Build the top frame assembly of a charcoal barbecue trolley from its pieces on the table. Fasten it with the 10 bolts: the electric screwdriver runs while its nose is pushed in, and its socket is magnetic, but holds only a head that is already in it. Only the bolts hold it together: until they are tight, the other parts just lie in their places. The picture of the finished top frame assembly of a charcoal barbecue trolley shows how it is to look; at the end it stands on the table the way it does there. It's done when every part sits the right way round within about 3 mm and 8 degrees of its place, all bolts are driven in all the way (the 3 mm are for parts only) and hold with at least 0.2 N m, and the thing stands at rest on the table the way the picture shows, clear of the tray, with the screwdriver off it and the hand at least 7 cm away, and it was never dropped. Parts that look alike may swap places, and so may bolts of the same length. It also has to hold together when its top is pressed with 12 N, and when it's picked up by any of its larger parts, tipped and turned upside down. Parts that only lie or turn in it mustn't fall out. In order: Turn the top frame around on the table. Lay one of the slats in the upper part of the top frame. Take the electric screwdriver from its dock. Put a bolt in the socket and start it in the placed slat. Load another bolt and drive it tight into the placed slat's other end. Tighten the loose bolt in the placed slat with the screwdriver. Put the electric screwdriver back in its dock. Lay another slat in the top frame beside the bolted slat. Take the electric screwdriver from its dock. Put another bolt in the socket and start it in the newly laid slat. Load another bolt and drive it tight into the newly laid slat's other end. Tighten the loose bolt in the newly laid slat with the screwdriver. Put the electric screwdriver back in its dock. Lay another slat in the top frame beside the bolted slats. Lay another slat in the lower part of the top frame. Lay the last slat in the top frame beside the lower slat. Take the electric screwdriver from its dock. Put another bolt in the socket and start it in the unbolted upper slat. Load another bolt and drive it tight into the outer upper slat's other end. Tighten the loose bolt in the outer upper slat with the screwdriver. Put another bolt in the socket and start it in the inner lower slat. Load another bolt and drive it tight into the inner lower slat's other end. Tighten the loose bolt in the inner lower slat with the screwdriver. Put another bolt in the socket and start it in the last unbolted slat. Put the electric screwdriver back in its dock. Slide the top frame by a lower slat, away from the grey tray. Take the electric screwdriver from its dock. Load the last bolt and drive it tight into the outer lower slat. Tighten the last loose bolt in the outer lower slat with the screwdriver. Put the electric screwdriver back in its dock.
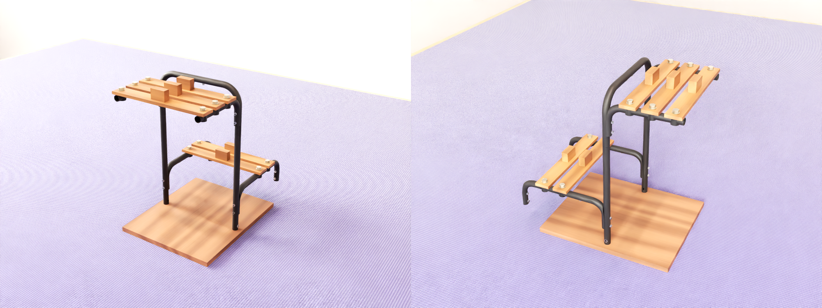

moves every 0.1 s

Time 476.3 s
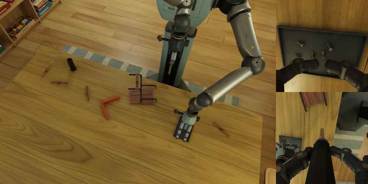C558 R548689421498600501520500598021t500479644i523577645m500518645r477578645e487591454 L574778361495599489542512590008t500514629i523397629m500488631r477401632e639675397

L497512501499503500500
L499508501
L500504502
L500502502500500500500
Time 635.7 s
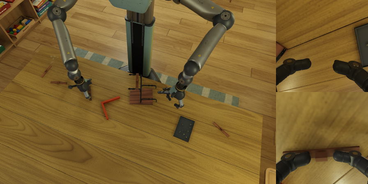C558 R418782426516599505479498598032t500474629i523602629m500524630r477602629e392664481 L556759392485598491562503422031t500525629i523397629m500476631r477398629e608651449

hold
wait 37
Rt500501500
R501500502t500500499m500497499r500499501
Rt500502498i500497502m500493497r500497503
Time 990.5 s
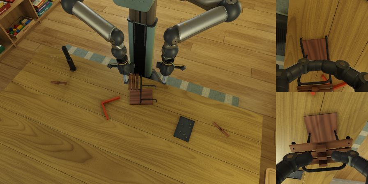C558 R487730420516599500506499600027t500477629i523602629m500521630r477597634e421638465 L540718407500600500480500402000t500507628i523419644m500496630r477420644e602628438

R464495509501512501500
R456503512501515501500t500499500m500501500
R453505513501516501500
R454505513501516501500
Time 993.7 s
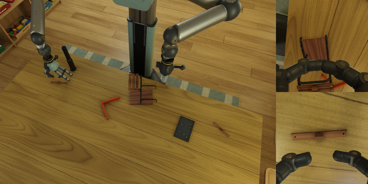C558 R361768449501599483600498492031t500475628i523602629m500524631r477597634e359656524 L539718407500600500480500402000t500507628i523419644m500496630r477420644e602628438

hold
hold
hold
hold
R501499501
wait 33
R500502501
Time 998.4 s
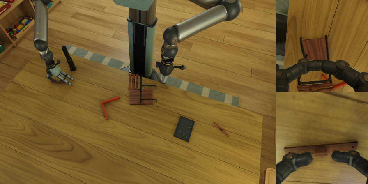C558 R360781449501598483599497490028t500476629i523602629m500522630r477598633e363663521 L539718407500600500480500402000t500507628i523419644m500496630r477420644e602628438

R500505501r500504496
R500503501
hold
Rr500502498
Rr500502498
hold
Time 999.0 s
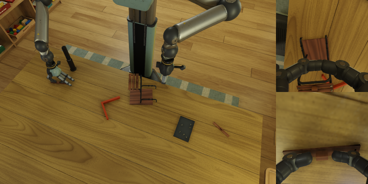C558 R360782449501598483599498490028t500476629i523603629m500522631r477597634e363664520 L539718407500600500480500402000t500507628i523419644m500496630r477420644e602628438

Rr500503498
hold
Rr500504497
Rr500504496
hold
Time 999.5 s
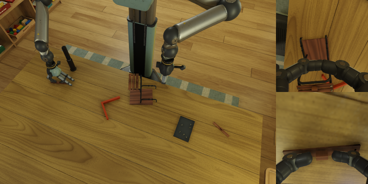C558 R360782449501598483599498490028t500476629i523603629m500522631r477600631e363664520 L539718407500600500480500402000t500507628i523419644m500496630r477420644e602628438

Rr500503497
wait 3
Rr500504496
hold
R501499501
Rt500501500m500499500r500503498
Ri500499501m500497499r500502498
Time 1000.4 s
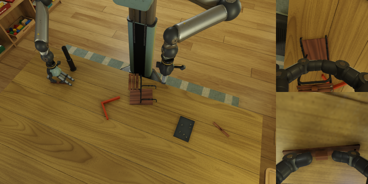C558 R360782449501598483599498490028t500477629i523603629m500522630r477601631e363664520 L539718407500600500480500402000t500507628i523419644m500496630r477420644e602628438

R501500501t500503499i500495505m500495498r500499501
Rt500504498i500494505m500493497r500494505
Rt500503499i500494505m500496499
R500499500t500504499i500494505m500496499r500494505
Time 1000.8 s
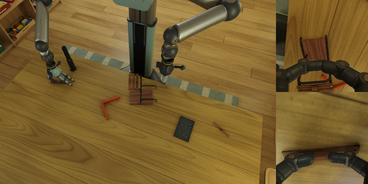C558 R360782449501598483599498490019t500480628i523597634m500516628r477597634e363664520 L539718407500600500480500402000t500507628i523419644m500496630r477420644e602628438

Ri500494505m500498500r500494505
Rt500503499i500494505m500497499r500493505
Rt500503499i500494504m500497499r500495503
R500500501500500501500t500504499i500494504m500496499r500497502
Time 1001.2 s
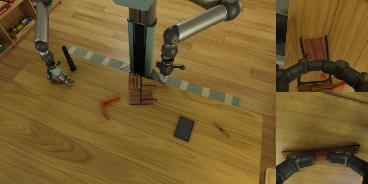C558 R360782449501598483599497490015t500482627i523594636m500514628r477590639e363664520 L539718407500600500480500402000t500507628i523419644m500496630r477420644e602628438

Rm500496499r500496502
Ri500493504m500495499r500495503
Rt500504499
Rm500494498r500496502
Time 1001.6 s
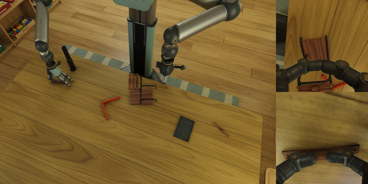C558 R360782449501598483599497490014t500483628i523593637m500514629r477585642e363664520 L539718407500600500480500402000t500507628i523419644m500496630r477420644e602628438

Ri500493504
Rr500497501
R499500502r500497501
Ri500493504r500497501e504518509
Rr500496502
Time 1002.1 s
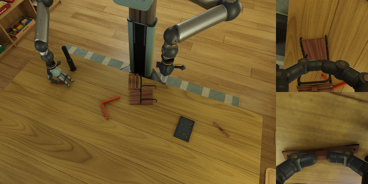C558 R360782449501598483599497490013t500483628i523591638m500514629r477580644e364666522 L540718407500600500480500402000t500507628i523419644m500496630r477420644e602628438

R499501503t500504499i500493504
hold
Rm500493497
hold
hold
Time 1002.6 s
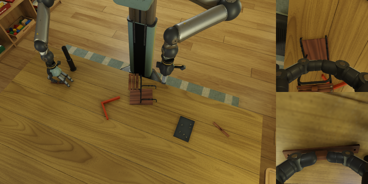C558 R360782449501598483599497490013t500483629i523590638m500514629r477579645e364668523 L540718407500600500480500402000t500507628i523419644m500496630r477420644e602627437

hold
hold
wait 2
R499498502
R499494501
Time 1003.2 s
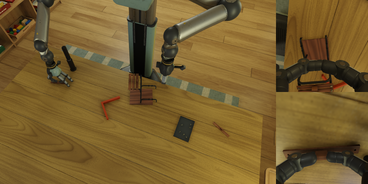C558 R360781449501598483599497490013t500483629i523588639m500514629r477578645e364668523 L539718407500600500480500402000t500507628i523419644m500496630r477420644e602627437

R500485501i500494504
R502476500500501501500i500494503
R505466500500502500500i500494503
R507459500500502500500i500494503
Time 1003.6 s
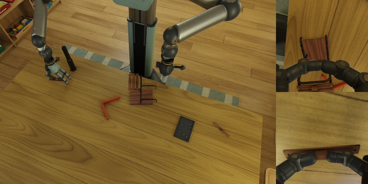C558 R361770449500598483599498488013t500483629i523581643m500514629r477578645e361663526 L539718407500600500480500402000t500507628i523419644m500496630r477420644e602627438

R507453500500503500500
R507451501501504500500
R508451501501504499500
R509451500501504499500
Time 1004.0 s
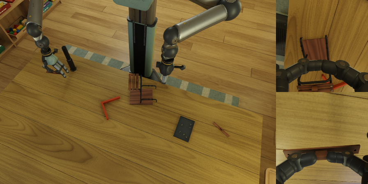C558 R364749448499599483598498483013t500483629i523578645m500514629r477578645e358655530 L539718407500600500480500402000t500507628i523419644m500496630r477420644e602627438

R510452500501504500500
R512454501501505500500e497482497
R517460502501508499500
R524469502502511499500e500483490
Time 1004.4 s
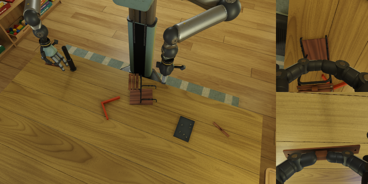C558 R369733449498599484597498475013t500483629i523578645m500514629r477578645e356648531 L539718407500600500480500402000t500507628i523419644m500496630r477420644e602628438

R534480501502516499500m500494497e503480481
R542489500502520500500e506480474
R548495499502522500500e509480468
R550498499502524499500e513480463
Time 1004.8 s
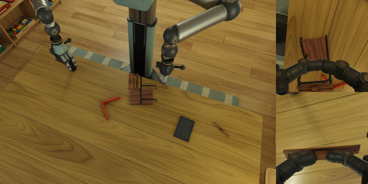C558 R389727449494599488584498446013t500483629i523578645m500514629r477578645e358639521 L539718407500600500480500402000t500507628i523419644m500496630r477420644e602628438

R550498500501525500500e517478460 Le498498499
R549498501500524500500e521475458
R549499501501525500500e527475456 Le499504499
R550497498500525500500e533473454
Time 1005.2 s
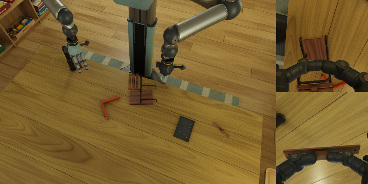C558 R410727448490599492559499419013t500483629i523578645m500514629r477578645e367628503 L539718407500600500480500402000t500507628i523419644m500496630r477420644e602626437

R548500500500524501500e536480456
R550496499500524501500e540481458
R549498502500524501500t500504498e544483462
R547498503499525501500e543489466
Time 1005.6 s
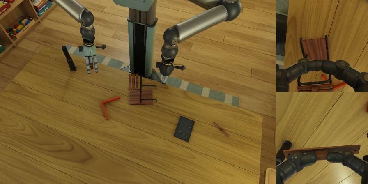C558 R431726448485599496526500404013t500483629i523578645m500514629r477578645e385620486 L540718407500600500480500402000t500507628i523419644m500496630r477420644e602628438

R544496502498523501500
R539498501499519501500e539494476
R529500501499515501500
R519498500499510501500e522497489
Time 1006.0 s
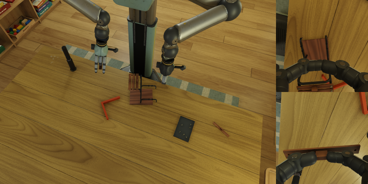C558 R446725448482598499500499400013t500483629i523578645m500514629r477578645e401617475 L540718407500600500480500402000t500507628i523419644m500496630r477420644e602627437

R509499501
hold
hold
R499499501500501500500
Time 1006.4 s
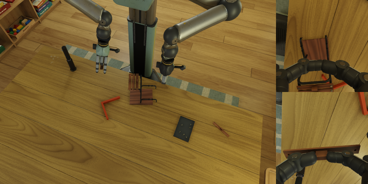C558 R447725448482598499498499400013t500483629i523578645m500514629r477578645e403617474 L539718407500600500480500402000t500507628i523419644m500496630r477420644e602627437

hold
hold
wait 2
R499500502
hold
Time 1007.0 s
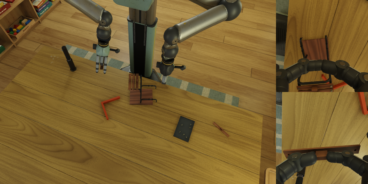C558 R448725448482598499498499400013t500483629i523578645m500514629r477578645e403617474 L540718407500600500480500402000t500507628i523419644m500496630r477420644e602627437

hold
B500501500
B500507500
B500516500
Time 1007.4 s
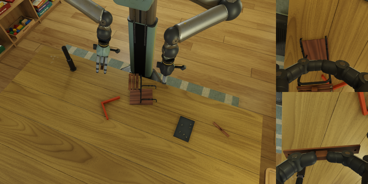C558 R449726448482598499498499400013t500483629i523578645m500514629r477578645e404617473 L541718407500600500480500402000t500507628i523419644m500496630r477420644e603627437

B500527499
B500535499
B499543500
B499550500
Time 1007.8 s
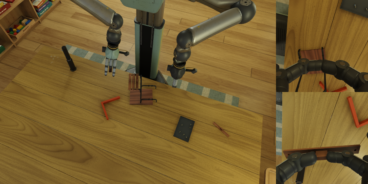C558 R464726442482598499497499400013t500483629i523578645m500514629r477578645e417617468 L556718401500600500479500402000t500507628i523419644m500496630r477420644e616627432

B500555500
B500558499
B499560499
B499562499
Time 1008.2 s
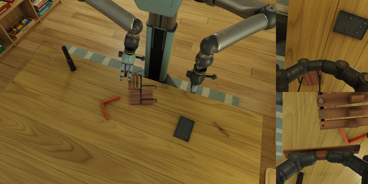C558 R488726432482598499497499400013t500483629i523578645m500514629r477578645e441617459 L580718391500600500479500402000t500507628i523419644m500496630r477420644e639627422

B500560500
B500556500
B499552500
B499547499
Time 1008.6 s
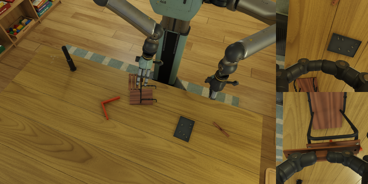C558 R510726423482598499497499400013t500483629i523578645m500514629r477578645e463617451 L602718382500600500479500402000t500507628i523419644m500496630r477420644e662627413

B500541499
R499499502 B500532500
B500522500
B500513500
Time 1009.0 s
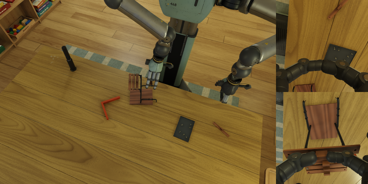C558 R522725419482598499497499400013t500483629i523578645m500514629r477578645e477617445 L614718377500600500479500402000t500507628i523419644m500496630r477420644e675627408

hold
hold
hold
hold
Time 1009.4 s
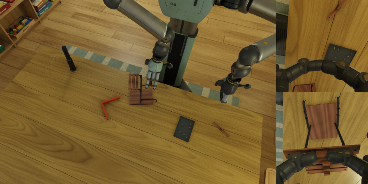C558 R521725419482598499497499400013t500483629i523578645m500514629r477578645e477617445 L613718378500600500479500402000t500507628i523419644m500496630r477420644e676627407

hold
hold
hold
hold
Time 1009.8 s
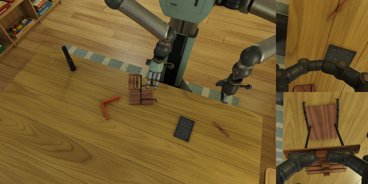C558 R522725419482598499497499400013t500483629i523578645m500514629r477578645e478617445 L614718377500600500479500402000t500507628i523419644m500496630r477420644e677627407

hold
hold
hold
hold
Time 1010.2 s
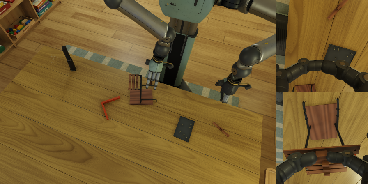C558 R522725419482598499497499400013t500483629i523578645m500514629r477578645e478617445 L614718377500600500479500402000t500507628i523419644m500496630r477420644e676627407

hold
hold
hold
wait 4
R500501501
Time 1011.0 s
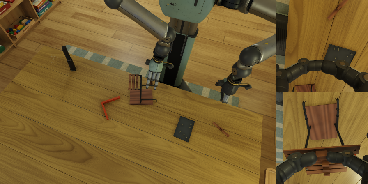C558 R522725419482598499497499400013t500483629i523578645m500514629r477578645e478617445 L614718377500600500479500402000t500507628i523419644m500496630r477420644e676627407

R500505501
R500511501
R500519500
R500528500
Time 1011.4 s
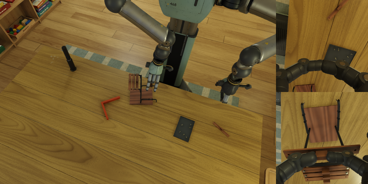C558 R522732418482598500497499400013t500483629i523578645m500514629r477578645e479621444 L614718377500600500479500402000t500507628i523419644m500496630r477420644e676627407

R501536500
R501541500499499500500e509528493
R501541499e506532495
R499539500e501539499
